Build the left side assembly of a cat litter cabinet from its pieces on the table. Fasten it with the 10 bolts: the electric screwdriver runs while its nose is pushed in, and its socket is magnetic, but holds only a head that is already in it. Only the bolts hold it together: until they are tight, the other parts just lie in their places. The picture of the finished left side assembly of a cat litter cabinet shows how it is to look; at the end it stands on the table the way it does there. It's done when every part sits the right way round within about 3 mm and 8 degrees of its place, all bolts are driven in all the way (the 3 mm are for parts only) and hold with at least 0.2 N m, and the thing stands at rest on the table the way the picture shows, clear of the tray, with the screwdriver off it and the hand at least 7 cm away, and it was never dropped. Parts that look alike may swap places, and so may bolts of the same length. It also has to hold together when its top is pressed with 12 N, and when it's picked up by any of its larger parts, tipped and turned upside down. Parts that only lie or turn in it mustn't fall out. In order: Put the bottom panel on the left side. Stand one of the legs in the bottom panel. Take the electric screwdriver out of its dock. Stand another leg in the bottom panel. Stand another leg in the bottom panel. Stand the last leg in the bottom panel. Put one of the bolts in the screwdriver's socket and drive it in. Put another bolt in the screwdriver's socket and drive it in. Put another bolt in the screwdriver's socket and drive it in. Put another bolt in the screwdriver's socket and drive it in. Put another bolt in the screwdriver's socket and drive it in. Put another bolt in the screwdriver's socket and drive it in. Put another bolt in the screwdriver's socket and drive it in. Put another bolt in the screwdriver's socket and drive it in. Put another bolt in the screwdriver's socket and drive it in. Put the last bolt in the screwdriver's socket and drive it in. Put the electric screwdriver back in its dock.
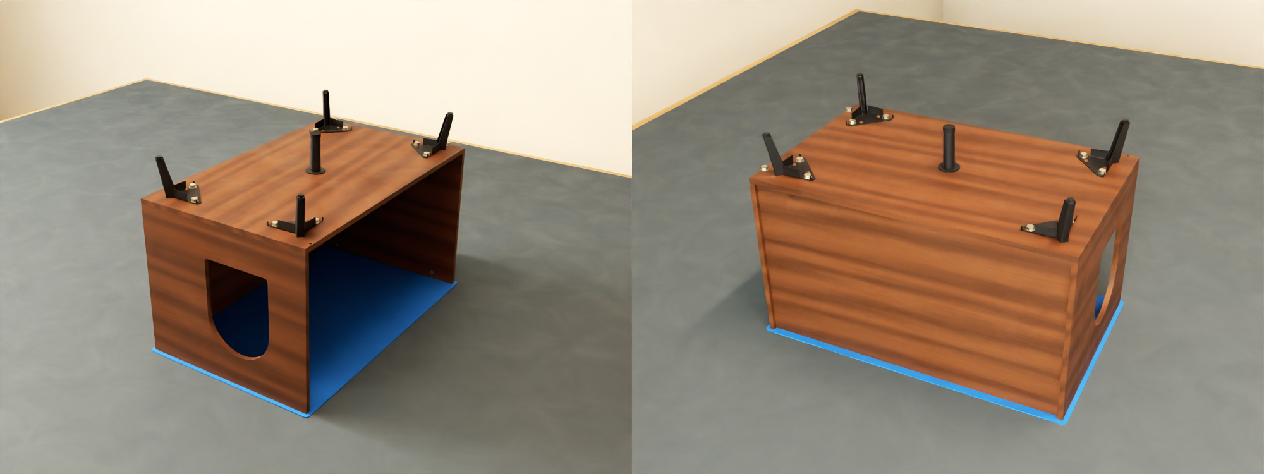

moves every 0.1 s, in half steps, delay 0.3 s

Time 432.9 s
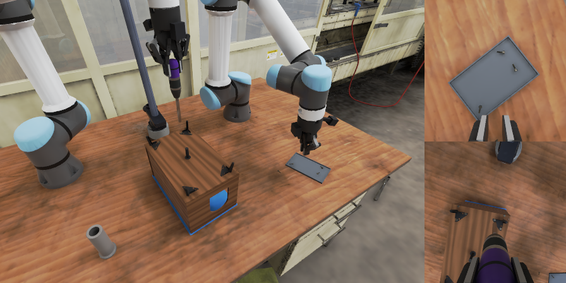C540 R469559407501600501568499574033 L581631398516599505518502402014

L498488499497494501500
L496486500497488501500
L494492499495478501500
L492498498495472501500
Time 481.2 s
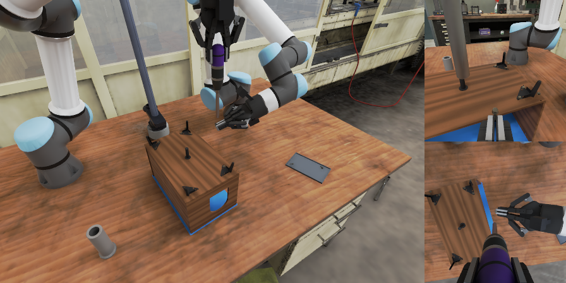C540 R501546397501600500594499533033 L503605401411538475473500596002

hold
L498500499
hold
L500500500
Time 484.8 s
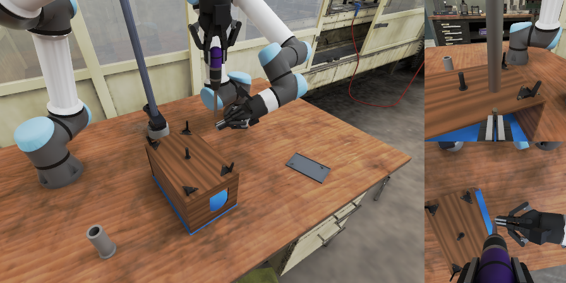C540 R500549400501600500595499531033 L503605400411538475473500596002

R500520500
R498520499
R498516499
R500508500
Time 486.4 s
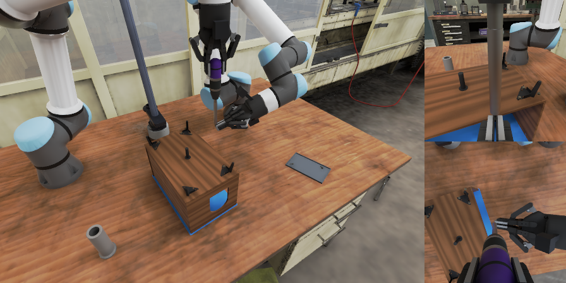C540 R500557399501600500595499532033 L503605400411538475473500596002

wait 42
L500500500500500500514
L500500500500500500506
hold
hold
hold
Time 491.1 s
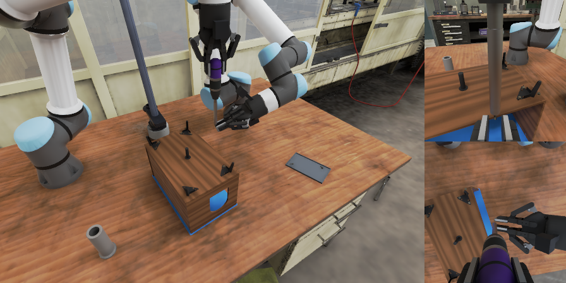C540 R500557399501600500595499532033 L503605400411538475473500596020

R490492497 L512500503
R483484490 L528500507500500500494
R487478471 L548504509504496498500
R494478450 L562508509511492493500
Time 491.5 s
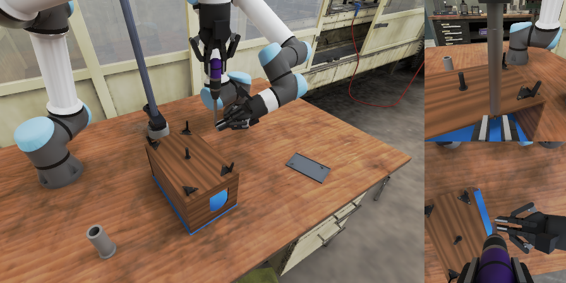C540 R499556399500600500595500532033 L504605401411538475473500596012

R504482430 L575512507519488488500
R513486418 L579516504522484485500
R522494411 L577520503524482482500
R523498409 L572520503524480482500
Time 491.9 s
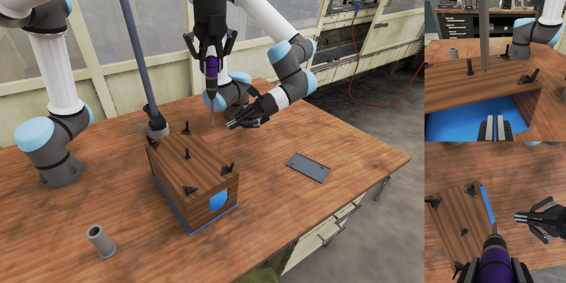C540 R498552389501600501595499532033 L517607402414544473467494594002

R523506409 L569520501524480482500
R520512410 L564520501525480480500
R516526426 L563522500525480480500
R511538446 L561522499525480480500
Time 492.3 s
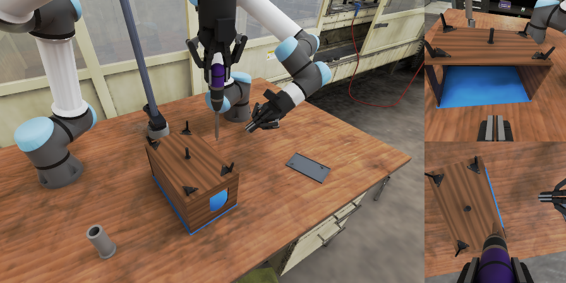C540 R502552369500600501595499532033 L533611403425559471453483587002

R505546471 L563520500525478480500
R502548489 L562518501525478480500
R500540500 L560520500524480482500
R499530502 L559522498524480482500
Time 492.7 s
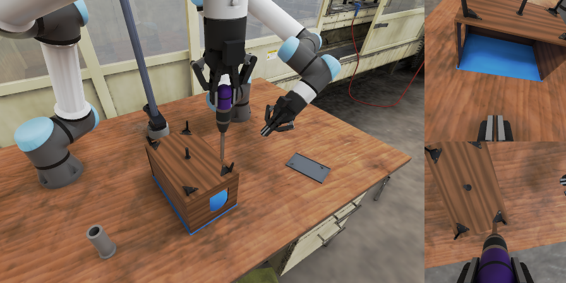C540 R505560357500600501595499532033 L547615403438574473438475574002

R499516502 L559522498525480480500
L559522498525478480500
L559524498525478480500
L557522498524480479500
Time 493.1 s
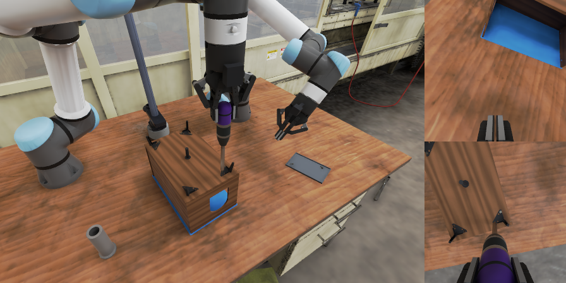C540 R505567357500600500595499532033 L560620403452585480425471559002

L557524498525480480500
L558526499524480482500
L558528499524480482500
L556526500525480480500
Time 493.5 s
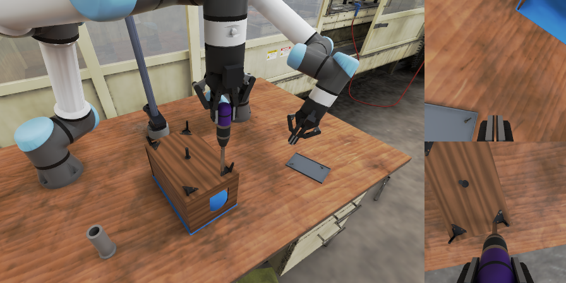C540 R505567357501600500595499532033 L572625403466594490413473541002

L555526497525480480500
L555528497525480480500
L553532496524480482500
L553532496523480481500
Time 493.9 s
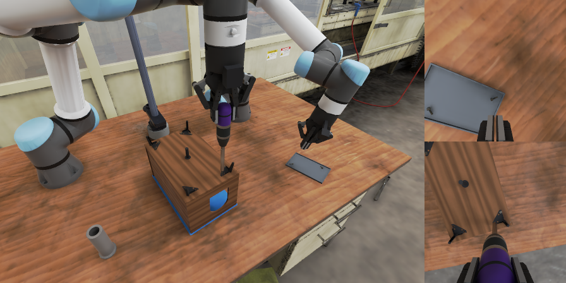C540 R505567357500600500595499532033 L585631402479598504405479523002

L554536499525480480500
L554540499525480480500
L545546498522482483500
L538548499518486485500
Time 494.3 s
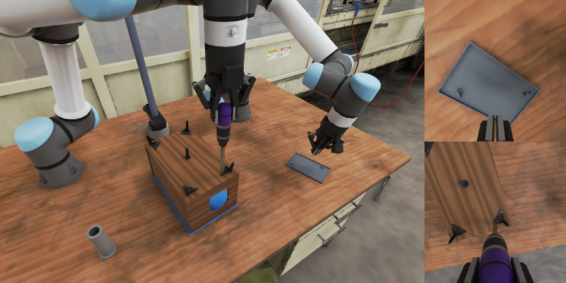C540 R505567357501600500595499532033 L597638402490598520401489505002

L523542500512492491500
L510534499
L501520498
L500508500499500497500
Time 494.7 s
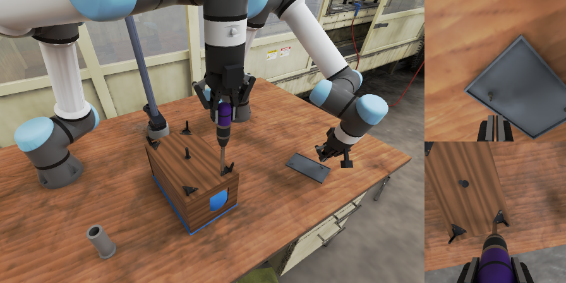C540 R505567357500600500595499532033 L605648402497595532400499494002

hold
hold
hold
hold
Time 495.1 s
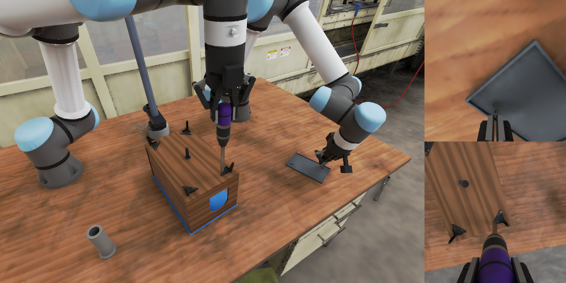C540 R505567357500600500595499532033 L605650402498595532400500493002

hold
hold
hold
hold
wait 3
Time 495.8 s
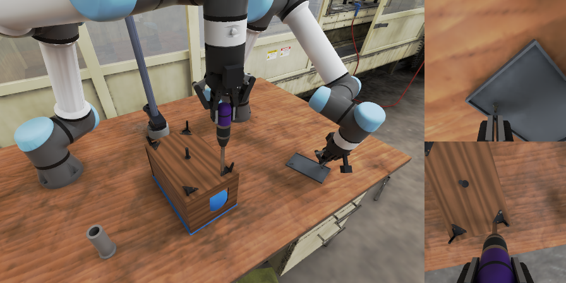C540 R505567357500600500595499532033 L605650402498595532400500493002

hold
hold
hold
hold
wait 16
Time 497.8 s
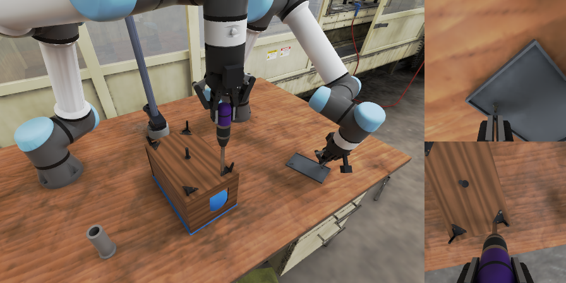C540 R505567357500600500595499532033 L605650402498595532400500493002

hold
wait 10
R500502500 L500502500
R503506499 L500506500
R503508499 L500508500
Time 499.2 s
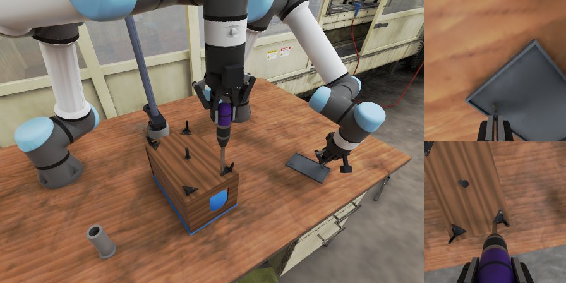C540 R505567357500600500595499532033 L605650402498595532400500493002

R500506500 L500510500
R500504500 L499506497
R500504500 L501502491
R500504500 L502500489
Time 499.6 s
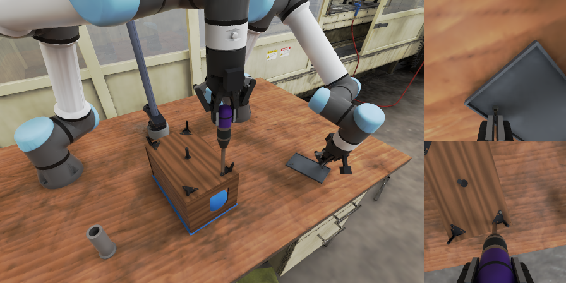C540 R505569357500600500595499532033 L605652402498595532400500493002

R500504500 L501500494
R500504500
R500504500
hold
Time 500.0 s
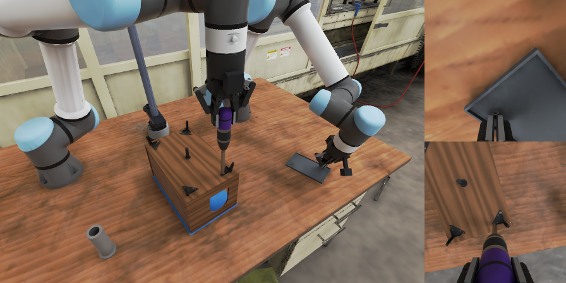C540 R505570357500600500595499532033 L605652400498595532400500493002

hold
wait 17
R500500500 L500500500500500500507
R500504500
R500508500
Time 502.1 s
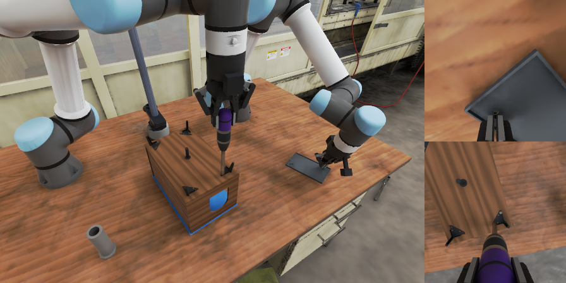C540 R505571357500600500595500532033 L605652400498595532400500493002

R500510500
hold
R500508500 L499502502500496500500
L498502503500494500500
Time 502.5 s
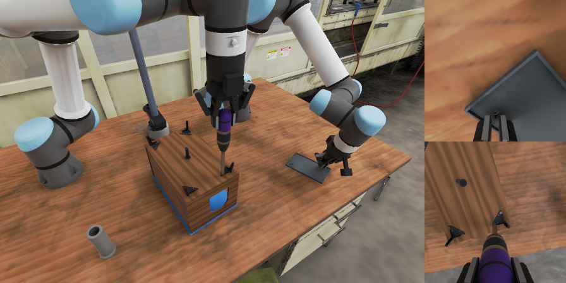C540 R505571357500600500595500532033 L605652400498595532400500493008

L500504504500494500500
L500504504500494500500
L499504502
L500504500
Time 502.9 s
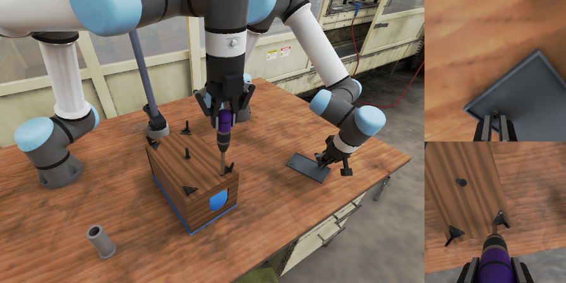C540 R505571357500600500595500532033 L605653401497595532401500490008

hold
hold
hold
hold
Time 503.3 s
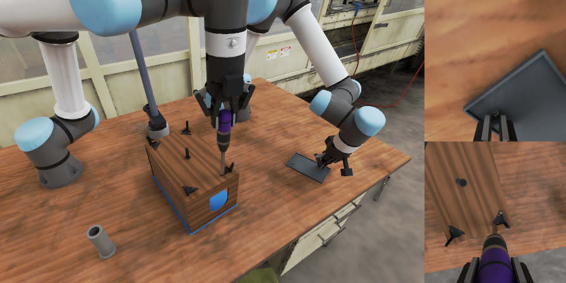C540 R505571357500600500595500532033 L605653401496595532401500488008

hold
hold
hold
hold
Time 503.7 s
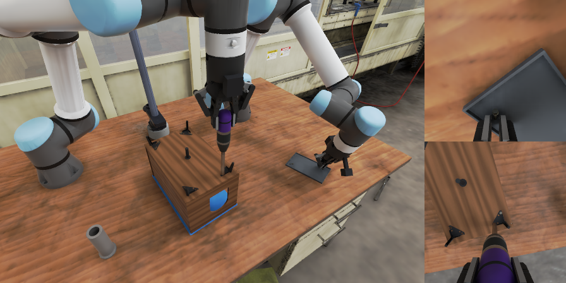C540 R505571357500600500595500532033 L605653401496595532401500488008

hold
hold
L500502500500500500495
hold
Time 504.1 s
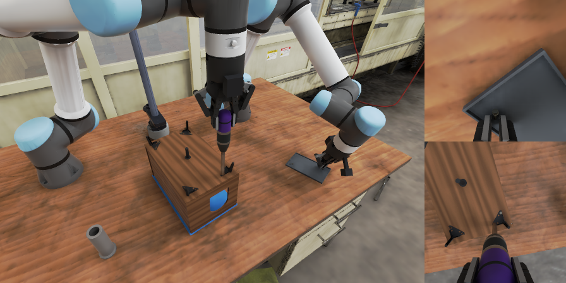C540 R505572357500600500595500532033 L605653401496595532401500489008

R500506500
hold
hold
hold
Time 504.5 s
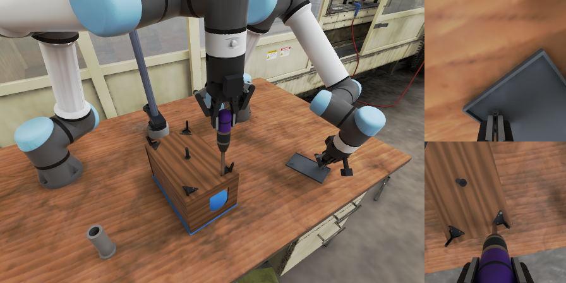C540 R505572357500600500595500532033 L605653401496595532401500489002

L499500502
L499490502
L500478500
L501474498
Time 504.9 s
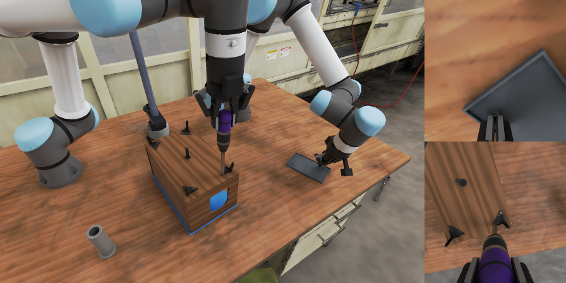C540 R505572357500600500595500532033 L605653401496595532401500489002

L500478500
L499488502
R500506500
L500500500
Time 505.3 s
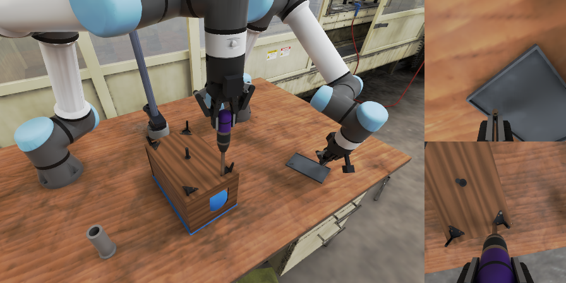C540 R505572357500600500595500532033 L605649401497595532401500489002

hold
hold
hold
hold
